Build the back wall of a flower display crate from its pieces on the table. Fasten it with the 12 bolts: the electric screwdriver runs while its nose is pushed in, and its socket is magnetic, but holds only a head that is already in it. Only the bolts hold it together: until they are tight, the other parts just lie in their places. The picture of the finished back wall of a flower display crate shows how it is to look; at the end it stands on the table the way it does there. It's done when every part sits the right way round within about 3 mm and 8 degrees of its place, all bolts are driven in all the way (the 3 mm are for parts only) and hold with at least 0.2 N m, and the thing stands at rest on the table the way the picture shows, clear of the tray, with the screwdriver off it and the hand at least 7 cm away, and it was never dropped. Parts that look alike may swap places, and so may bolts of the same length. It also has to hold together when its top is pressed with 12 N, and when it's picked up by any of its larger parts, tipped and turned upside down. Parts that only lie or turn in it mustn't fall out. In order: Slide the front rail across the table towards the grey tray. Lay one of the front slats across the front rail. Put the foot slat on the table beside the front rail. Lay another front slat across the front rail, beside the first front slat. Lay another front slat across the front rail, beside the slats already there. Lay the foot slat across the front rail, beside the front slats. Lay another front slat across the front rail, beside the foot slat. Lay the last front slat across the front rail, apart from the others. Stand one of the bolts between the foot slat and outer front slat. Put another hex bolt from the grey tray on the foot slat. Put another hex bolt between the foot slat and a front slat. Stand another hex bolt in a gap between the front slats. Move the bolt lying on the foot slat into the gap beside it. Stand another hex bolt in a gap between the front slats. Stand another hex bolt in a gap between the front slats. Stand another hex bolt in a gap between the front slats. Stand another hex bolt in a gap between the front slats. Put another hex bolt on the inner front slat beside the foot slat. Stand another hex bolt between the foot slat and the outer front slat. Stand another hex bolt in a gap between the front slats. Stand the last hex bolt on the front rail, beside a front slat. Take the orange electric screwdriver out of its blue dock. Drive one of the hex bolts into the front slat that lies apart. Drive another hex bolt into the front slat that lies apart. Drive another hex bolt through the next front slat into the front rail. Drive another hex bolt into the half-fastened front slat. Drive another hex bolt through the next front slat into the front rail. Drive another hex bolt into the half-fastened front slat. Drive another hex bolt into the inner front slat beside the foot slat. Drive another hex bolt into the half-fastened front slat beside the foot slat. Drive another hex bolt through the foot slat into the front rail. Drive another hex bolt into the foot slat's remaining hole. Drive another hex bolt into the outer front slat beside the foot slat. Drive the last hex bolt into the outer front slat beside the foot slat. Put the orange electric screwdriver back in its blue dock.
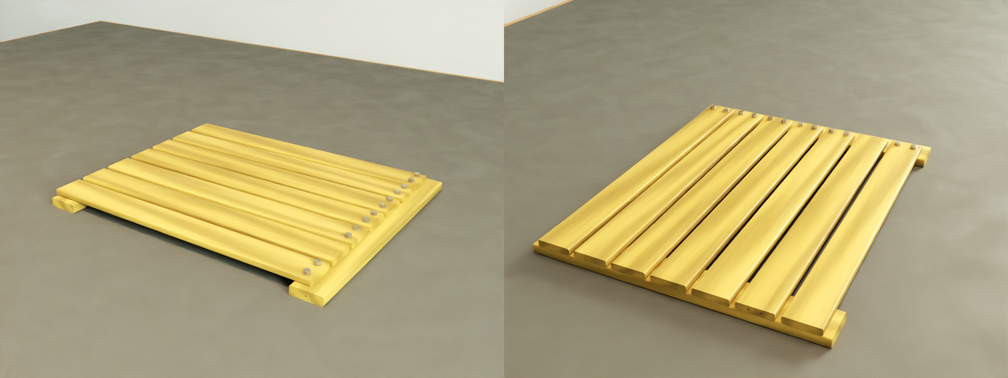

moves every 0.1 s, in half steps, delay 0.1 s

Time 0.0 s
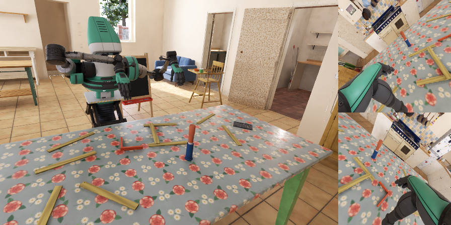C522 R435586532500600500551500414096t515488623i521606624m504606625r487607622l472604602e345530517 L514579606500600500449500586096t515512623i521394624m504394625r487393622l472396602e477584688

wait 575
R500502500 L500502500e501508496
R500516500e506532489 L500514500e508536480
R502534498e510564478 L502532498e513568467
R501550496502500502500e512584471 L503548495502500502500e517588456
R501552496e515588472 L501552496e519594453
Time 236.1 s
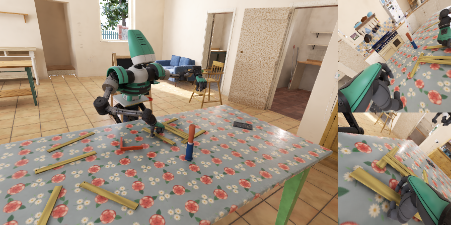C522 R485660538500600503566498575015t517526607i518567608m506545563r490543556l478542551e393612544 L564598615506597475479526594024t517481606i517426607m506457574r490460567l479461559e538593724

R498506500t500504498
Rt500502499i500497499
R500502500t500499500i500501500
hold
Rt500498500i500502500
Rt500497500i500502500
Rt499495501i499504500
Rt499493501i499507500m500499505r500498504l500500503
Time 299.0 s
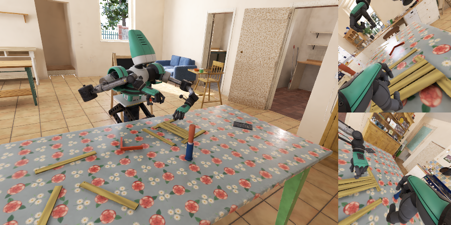C522 R484599527525597497596475487025t516519606i516575607m506544574r490540566l479540559e372590543 L521643570481597484565524572025t516481606i517426607m506457574r490460566l479461560e542602676

hold
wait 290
L503496504500498500500
L508492509500494500500
L516482519498488500500
L529468533498482500500
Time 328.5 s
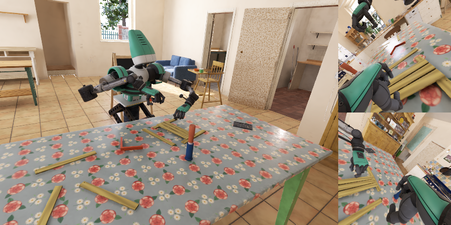C522 R484599527525597497596475487025t516519606i516575607m506544574r490540566l479540559e372590543 L522642570482597484563524573025t516481606i517426607m506457574r490460566l479461560e543602677

L542456544500474500500
L548446555500468500500e515462581
L552442561500464500500
L554440562500462500500
L556440562500462498500
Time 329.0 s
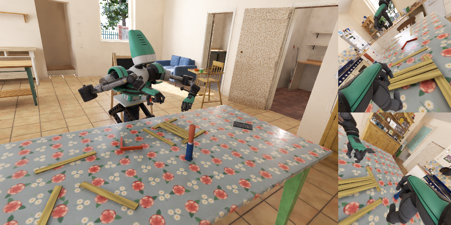C522 R484599527525597498596475487025t516519606i516575607m506544574r490540566l479540559e372590543 L534630582487597479543525587025t516481606i517426607m506457574r490460566l479461560e546595696

L556440562500464498500
L556436562500464498500
L555436560500464500500
L555436560500464500500
L556438564500462500500
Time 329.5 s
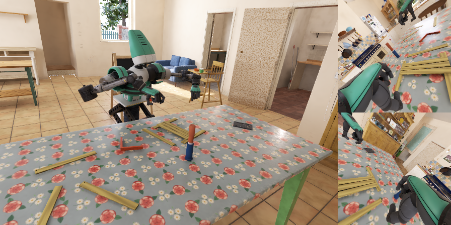C522 R484599527525597498596475487025t516519606i516575607m506544574r490540566l479540559e372590543 L550612600497597474508526596025t516481606i517426607m506457574r490460566l479461560e543586716

L555444560500464498500
L548452551500470498500
L537464539500478500500
L526476527500484500500
L515486515500490500500
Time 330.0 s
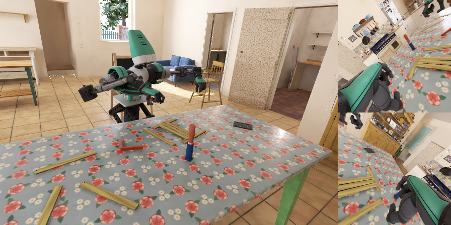C522 R484599527525597497596475487025t516519606i516575607m506544574r490540566l479540559e372590543 L563599614505596474481527594025t516481606i517426607m506457574r490460566l479461560e538582728

L506494507
hold
hold
hold
hold
hold
hold
hold
L500498500
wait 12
R500498498
R498496488498502500500
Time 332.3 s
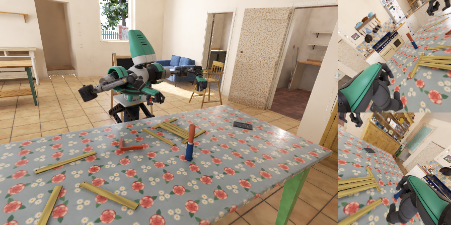C522 R484599527525597497596475487025t516519606i516575607m506544574r490540566l479540559e372590543 L565598615505596474479527594025t516481606i517426607m506457574r490460566l479461560e537581729

R492492471496504499500
R485490450495508497500e498510502
R477488431493512497500e500518502
R465488413491516498500e501520504 Le500492500
R452490398492520500500e499522504
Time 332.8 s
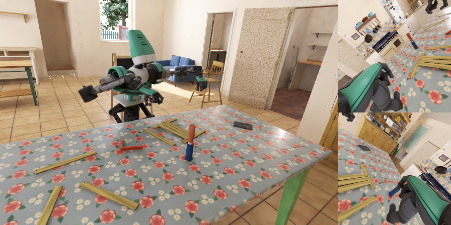C522 R481597517526596493595473483025t516519606i516575607m506544574r490540566l479540559e372592544 L565598616505596474479527594025t516481606i517426607m506457574r490460566l479461560e537581729

R435496387492522500500e497524507
R417506378494524501500e496528509
R398516374497528505500e494528511
R376530377499532506500e490530512
R357546385502532508500e487532515
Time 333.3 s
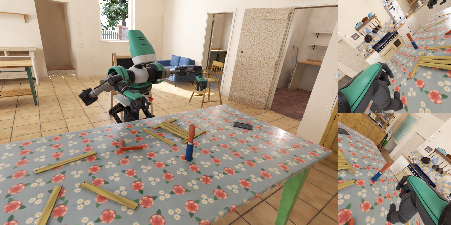C522 R462597486523596482589472465025t516519606i516575607m506544574r490540566l479540559e371599546 L565598615505596474479527594025t516481606i517426607m506457574r490460566l479461560e537580730

R344560398506532511500e483532518
R333572415509532512500e482528520
R327580436513530512500e480526521
R329582456515528511500
R338584477517526513500e478520521
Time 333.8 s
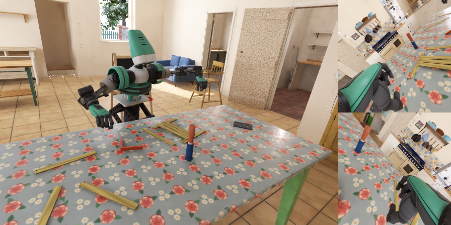C522 R419614461511598484578482440025t516519606i516575607m506544574r490540566l479540559e366607551 L565598615505596474479527594025t516481606i517426607m506457574r490460566l479461560e537580730

R353578492517522511500
R374570502514518509500
R396556510512514508500
R421544513511510506500
R447530511507508505500 L500500500
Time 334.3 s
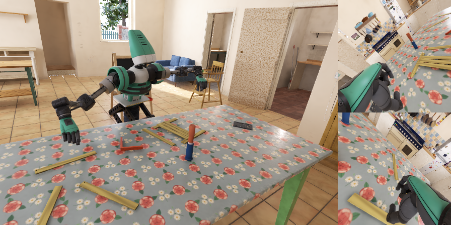C522 R382633459503600497566496425025t516519606i516575607m506544574r490540566l479540559e361612556 L565598615505596474479527594025t516481606i517426607m506457574r490460566l479461560e537580729

R475514505
hold
R500498500500500502500
hold
hold
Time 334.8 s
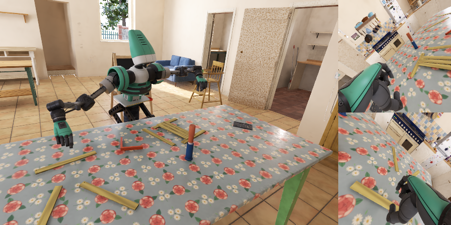C522 R375638461500600500563500422025t516519606i516575607m506544574r490540566l479540559e359612558 L565598615505596474478527594025t516481606i517426607m506457574r490460566l479461560e537580729

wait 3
R500502500
R498510500
R498522502
R498532502
R500536500
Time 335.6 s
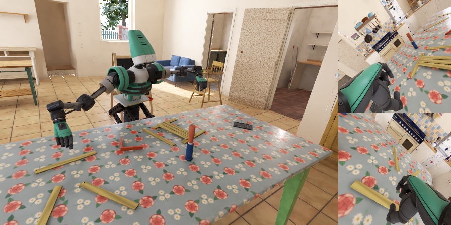C522 R375640461500600500563500422025t516519606i516575607m506544574r490540566l479540559e360613558 L565598615505596474479527594025t516481606i517426607m506457574r490460566l479461560e537580729

R500532498
R502524498
R502512500
hold
hold
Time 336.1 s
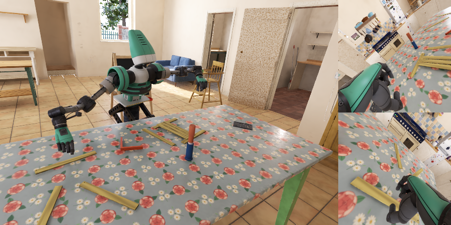C522 R375647460500600500563500422025t516519606i516575607m506544574r490540566l479540559e361616559 L565598615505596474479527594025t516481606i517426607m506457574r490460566l479461560e537580729

hold
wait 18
R500508500
R500518498
R499532496502498500500
R499546496
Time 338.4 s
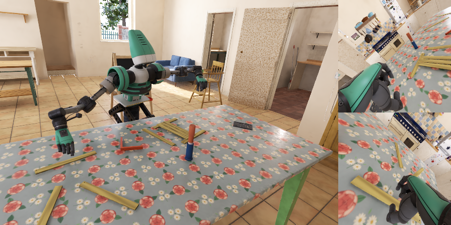C522 R375650460500600501563500422025t516519606i516575607m506544574r490540566l479540559e361616559 L565598615505596474479527594025t516481606i517426607m506457574r490460566l479461560e537580729

R499548496500498500500
R499544496500496500500
R499532496
R500522498
R500514500
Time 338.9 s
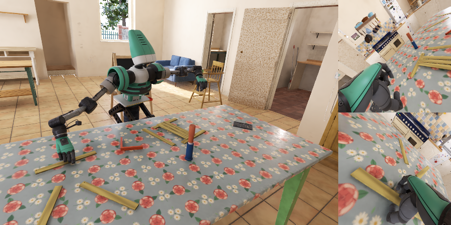C522 R375661459500600502565501424025t516519606i516575607m506544574r490540566l479540559e364618558 L565598615505596474479527594025t516481606i517426607m506457574r490460566l479461560e537580729

R500510500
Rt501500500i500500501
hold
Rt501501500i500499501
R500510502t500505500i500496501
Rt500506500i500494501
Rt500507501i500498501
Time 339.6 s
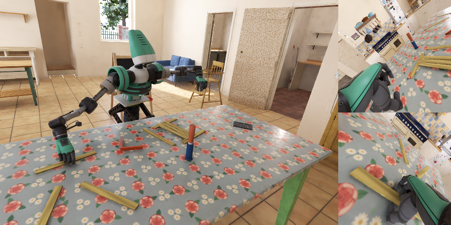C522 R375662459501600501565500424024t517520606i517573607m506544574r490540566l479540559e364618558 L565598616505596474478527594025t516481606i517426607m506457574r490460566l479461560e537580729

Rt500501500i500499500m500500499r500500499
Rt501503499i501497499m500500497r500500497l500500498
Rt501504499i501495499
Ri501495499m500500497r500500497l501500497
Rt500505500i500495500m500500497r500500497
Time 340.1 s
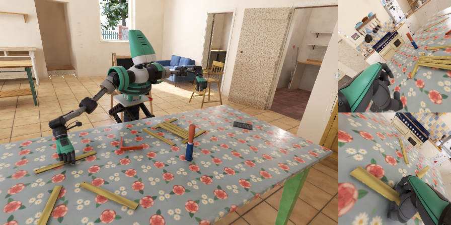C522 R375662459500600501565500424016t517525605i518568606m506544572r490540564l479540558e364618558 L565598616505596474479527594025t516481606i517426607m506457574r490460566l479461560e537580729

Rm500500497r500500497l500500498
Rt501505499m500500497r500500497l500500498
Rt501506499i501494499m500500497r500500497l500500498
Rm500500497l500501498
Rm500500497r500501498l500501498
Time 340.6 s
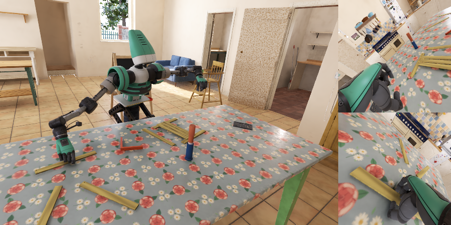C522 R375662459500600501565500424015t517526606i517568607m506544567r490540559l479540554e364618558 L565598616505596474479527594025t516481606i517426607m506457574r490460566l479461560e537580729

Rm500500497r500501498l500501498
Rt501506498
Rm500501498r500501499l500501499
Rl500501499
R500508502r499501499
R500506502r499501499
R500500502r499502499
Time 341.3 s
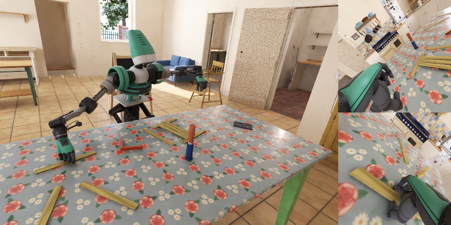C522 R375662459500600501565500424015t517526606i518568607m506545563r490542556l478542551e364618558 L565598616505596474479527594025t516481606i517426607m506457574r490460566l479461560e537580729

R500490500
R502476500r500501500
R508462507500498500500
R515458515500496500500
R532462526500490502500
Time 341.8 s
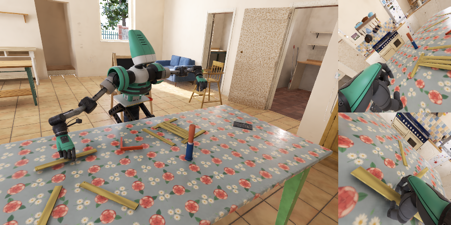C522 R376656460500600501566501425015t517526606i517567608m506545563r490543556l478542551e363617558 L565598615505596474479527594025t516481606i517426607m506457574r490460566l479461560e537580729

R548472535500484502500
R563484546500480502500
R573494556500476502500t500505498
R579496563500474502500
R581496565500474502500
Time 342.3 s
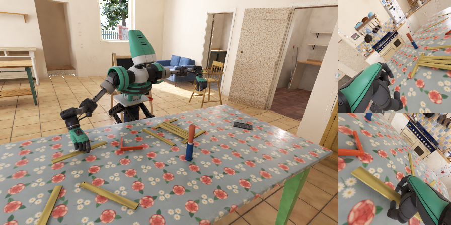C522 R392651472498600500577502437015t517526606i517567608m506545563r490543556l478542551e361622563 L565598615505596474479527594025t516481606i517426607m506457574r490460566l479461560e537580729

R583498562500474502500
R583500562502472502500i501494497
R581500563503472504500
R581500565501474504500
R581498565500474502500
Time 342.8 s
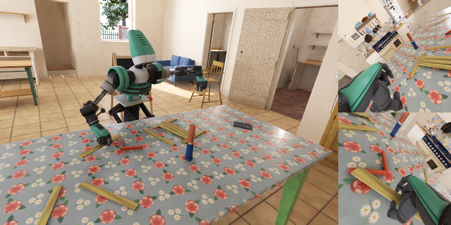C522 R411651487495600500589505456015t517526606i517567607m506545563r490543556l478542551e362628568 L565598615505596474479527594025t516481606i517426607m506457574r490460566l479461560e537580729

R583498564502474502500e517514503
R585496564502474502500
R585496564500474502500
R583498564500472502500
R581498565500472502500
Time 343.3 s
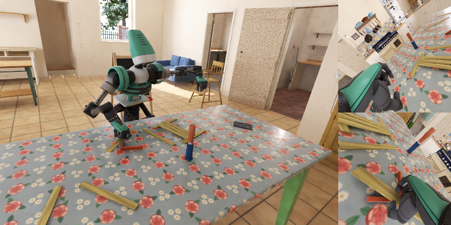C522 R435650506491600498598508481015t517526606i517567607m506545563r490543556l478542551e366631568 L565598615506596474479527594025t516481606i517426607m506457574r490460566l479461560e537580729

R581498565500474502500
R581498565500474502500t499505499
R583496562500474502500
R585494562500474502500t499505498
R585494562500474502500e557510482
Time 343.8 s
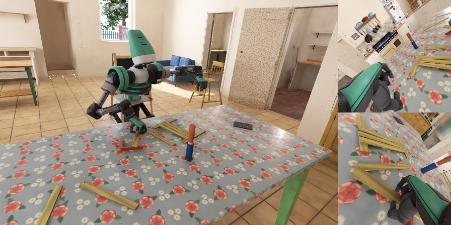C522 R457649523489599496599511505015t517526607i518567607m506545563r490543556l478542551e373631563 L565598615506596474479527594025t516481606i517426607m506457574r490460566l479461560e537580729

R583494564502474502500
R583496564502474500500
R583496562500474500500
R581496563500474502500
R581496565500474502500
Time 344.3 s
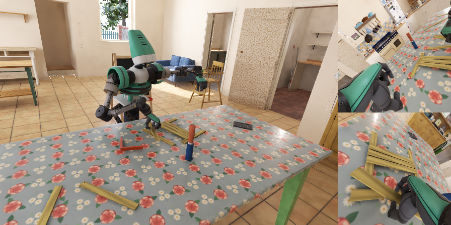C522 R480648540488599493595514529015t516526606i518567607m506545563r490543556l478542551e390632559 L565598615506596474479527594025t516481606i517426607m506457574r490460566l479461560e537580729

R581498565500474502500
R581500565498474502500
R581498565500474502500
R581494567500474502500
R581494565500474502500
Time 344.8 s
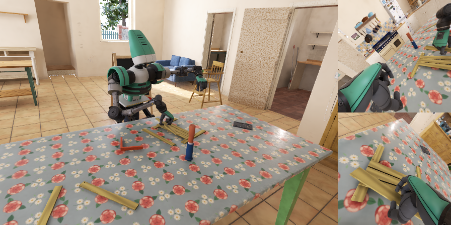C522 R502648557486599490584517552015t516526606i518567607m506545563r490543556l478542551e413631559 L565598615506596474479527594025t516481606i517426607m506457574r490460566l479461560e537580729

R579494563500474500500
R578496559500476500500
R573500556500476502500e570464514
R561508548500480502500e553458501
R547516537500486500500
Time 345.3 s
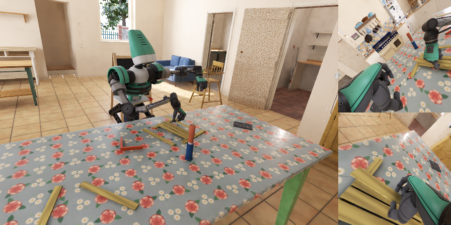C522 R521648572486598487571519568015t516526606i518567607m506545563r490543556l478542551e435625563 L565598615506596474478527594025t516481606i517426607m506457574r490460566l479461560e537580729

R529526522500492498500t501505498
R515528513500494498500
R505522505
R500514500t500505498
hold
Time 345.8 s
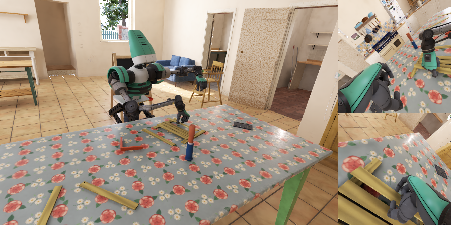C522 R528654578487598486564519574015t517526606i518567607m506545563r490543556l478542551e441622566 L565598615505596474479527594025t516481606i517426607m506457574r490460566l479461560e537580729

hold
hold
R500500500
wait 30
Rt499505498
hold
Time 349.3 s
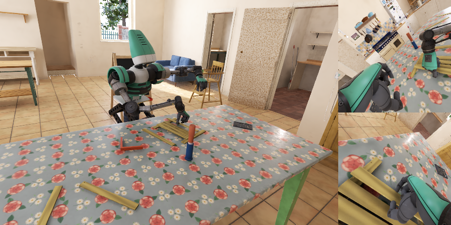C522 R528655578487598486565519574015t517526606i518567607m506545563r490543556l478542551e440622566 L565598615505596474479527594025t516481606i517426607m506457574r490460566l479461560e537580729

hold
hold
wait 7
Rt501505498
hold
hold
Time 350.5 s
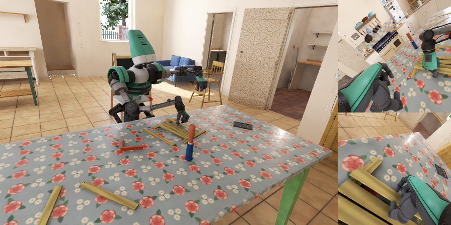C522 R528655578487598486565519574015t516526606i518567607m506545563r490543556l478542551e440622566 L565598615505596474479527594025t516481606i517426607m506457574r490460566l479461560e537580729

hold
hold
hold
hold
hold
hold
Rt500505498
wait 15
R500502500
R500506500498500500500
R500512500498500502500
R500514500498500502500
R502512500
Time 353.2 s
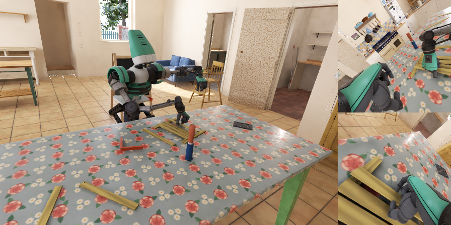C522 R528656578487598485565520574015t517526606i518567607m506545563r490543556l478542551e440622566 L565598615505596474479527594025t516481606i517426607m506457574r490460566l479461560e537580729

R500510500
R500506500
R500504500
hold
hold
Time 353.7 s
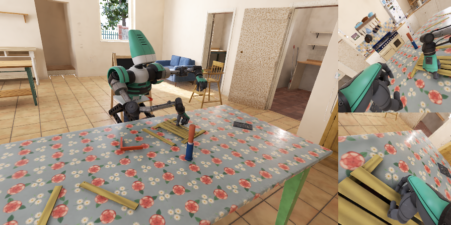C522 R528658577486598485564521574015t517526606i518567607m506545563r490543556l478542551e441623566 L565598615505596474479527594025t516481606i517426607m506457574r490460566l479461560e537580729

hold
hold
hold
hold
hold
hold
hold
hold
Rt499505498
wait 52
Rt500502499i501497499
Rt500499500i500500501
Ri500501500
R500498500t499498500i499502500
R498496498t499498500i499503500
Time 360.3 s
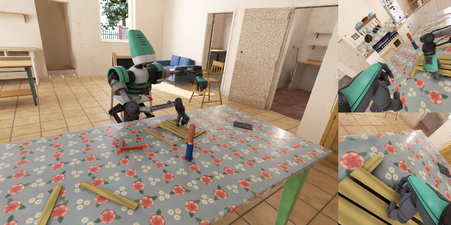C522 R528659577486598485565521574016t517525606i518568607m506545563r490543556l478542551e440623566 L565598615505596474479527594025t516481606i517426607m506457574r490460566l479461560e537580729

Rt499496500i499504500
R495498497t500495500i500505500m500499505r500500503l500499501e496494493
R495498495m500498507r500497506l501498505
R495498495i500502500m500499509r500499504l500498504
Rr500498506l501498504
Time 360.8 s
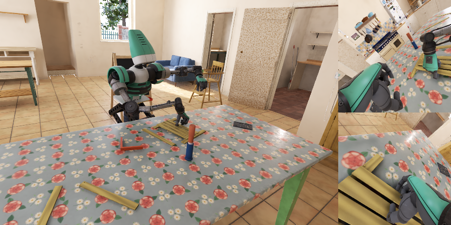C522 R528658577486598485565521574024t516520606i517574607m506543568r490541560l479540554e440622565 L565598615505596474479527594025t516481606i517426607m506457574r490460566l479461560e537580729

Rm500501504r500499505l501498503
R498498498r500498503
Rr500500502l500500502
Rm500500501
R498500498
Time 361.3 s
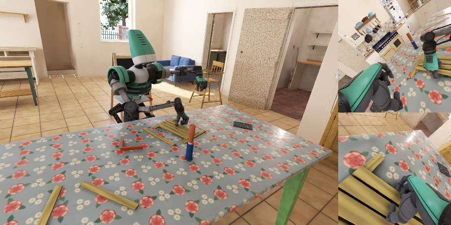C522 R527658576486598485565521574025t516519606i517574607m506544573r490540565l479538558e439622565 L565598615505596474479527594025t516481606i517426607m506457574r490460566l479461560e537580729

R497500496l500501501
R497498496
R498498498
R498498498
R498500498
